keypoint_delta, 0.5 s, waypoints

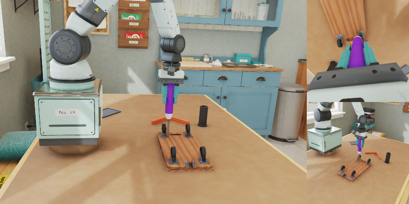R 77 280 1075, 0 100 -1, -99 0 -11, 32. Camera 453, 1 26 97, 100 -4 0

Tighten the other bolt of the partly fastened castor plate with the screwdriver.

R500502500469500496531500504
